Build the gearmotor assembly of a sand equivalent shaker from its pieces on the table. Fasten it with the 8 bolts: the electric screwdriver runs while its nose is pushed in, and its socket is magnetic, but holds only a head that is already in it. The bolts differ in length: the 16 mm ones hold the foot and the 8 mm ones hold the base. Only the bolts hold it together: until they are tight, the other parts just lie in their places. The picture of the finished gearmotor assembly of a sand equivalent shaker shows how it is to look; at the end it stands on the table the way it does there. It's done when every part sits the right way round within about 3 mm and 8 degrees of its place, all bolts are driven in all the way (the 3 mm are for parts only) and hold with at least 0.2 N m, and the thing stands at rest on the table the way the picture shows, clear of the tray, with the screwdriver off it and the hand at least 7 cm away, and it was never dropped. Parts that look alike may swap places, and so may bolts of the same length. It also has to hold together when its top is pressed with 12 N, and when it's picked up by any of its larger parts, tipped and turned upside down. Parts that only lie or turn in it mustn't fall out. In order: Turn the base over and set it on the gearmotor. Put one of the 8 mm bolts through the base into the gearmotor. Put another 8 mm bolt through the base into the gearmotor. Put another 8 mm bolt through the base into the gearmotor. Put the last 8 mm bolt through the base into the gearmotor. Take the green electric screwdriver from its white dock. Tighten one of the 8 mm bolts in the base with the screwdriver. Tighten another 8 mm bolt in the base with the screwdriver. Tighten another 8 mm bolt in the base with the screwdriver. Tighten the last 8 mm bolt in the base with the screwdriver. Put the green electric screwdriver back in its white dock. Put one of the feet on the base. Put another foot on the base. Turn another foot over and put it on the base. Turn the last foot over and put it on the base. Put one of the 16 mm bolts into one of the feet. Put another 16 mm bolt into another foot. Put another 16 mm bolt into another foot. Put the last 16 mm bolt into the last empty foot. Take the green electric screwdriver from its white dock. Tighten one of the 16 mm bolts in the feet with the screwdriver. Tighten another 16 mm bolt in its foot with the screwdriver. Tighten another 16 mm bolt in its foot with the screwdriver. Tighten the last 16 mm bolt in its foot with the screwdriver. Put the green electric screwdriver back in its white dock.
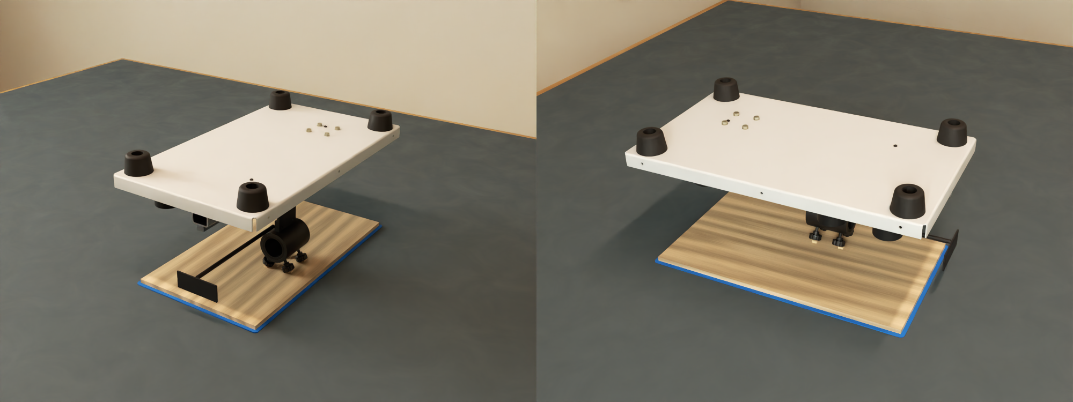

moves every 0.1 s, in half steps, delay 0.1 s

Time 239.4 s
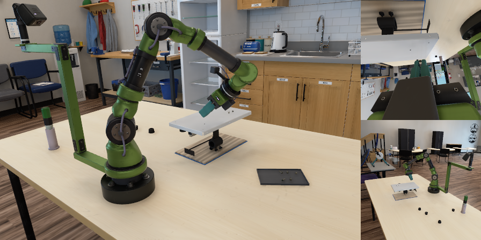C519 R514579497442566548438502422006e481498455

R467526529502532508500
R481528515502518504500
R490526506502506500500
R498520502
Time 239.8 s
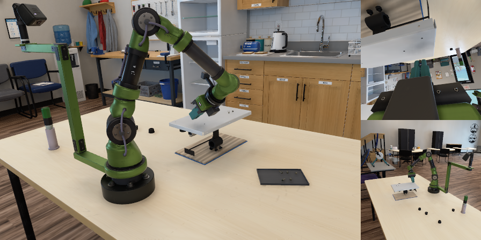C519 R508584502451563560423500436006e478497455

R500516500500500500500
R500512500
R500510500
hold
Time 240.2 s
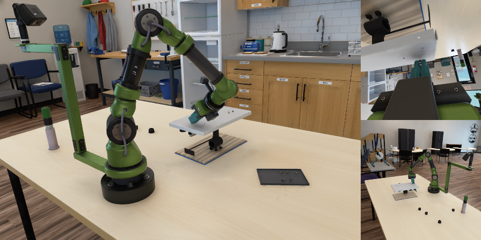C519 R508587502451563560423501436006e480498456

hold
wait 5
R500500500500500500504
hold
hold
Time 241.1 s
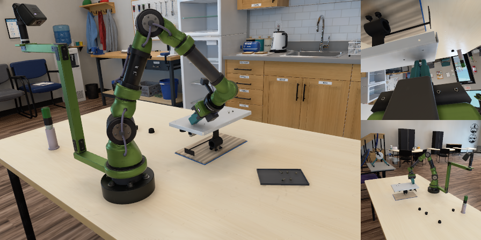C519 R508588502451563560423501436006e480498456

hold
R500500500502500502505
R500498500508500508500
R502496500517500513512
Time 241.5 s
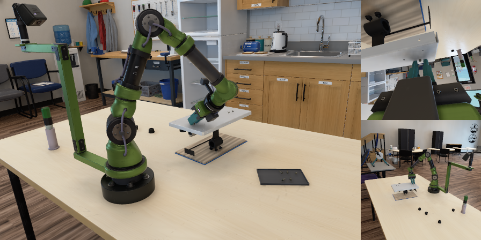C519 R508588502450562561423500436015e482499456

R502496498525498521500
R502494498531498527500
R502492498529500525500e557530480
R502492498521500517500
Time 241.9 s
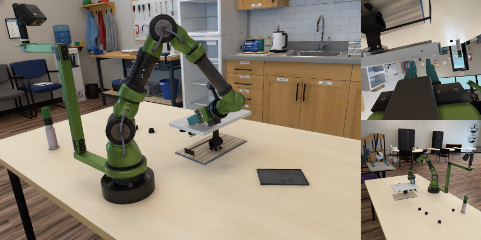C519 R508587502441540570423500436027e494504453

R500496498510500510500
R500500500504500504504
hold
hold
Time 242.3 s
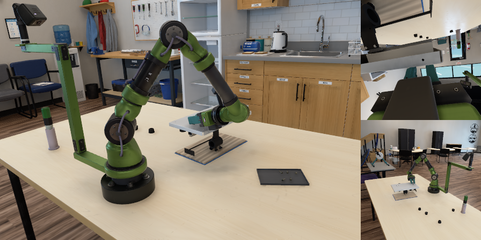C519 R508586502439531573423500436027e497506452

hold
R500500500500500500497
hold
hold
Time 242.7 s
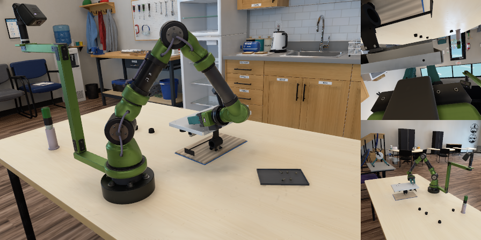C519 R508586502439531573423500436029e497506452

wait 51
R500500500500500500497
R500500500500498500500
hold
R500502500500498500500
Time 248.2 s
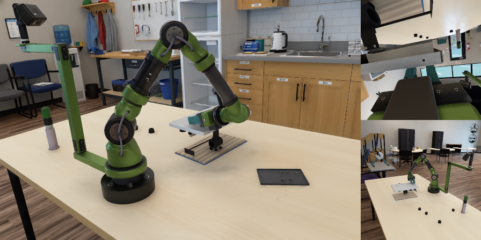C519 R508586502438531573424500435028e497506452

R500506500500500500497
R500506500500500500497
R500506500
R500504500500500500497
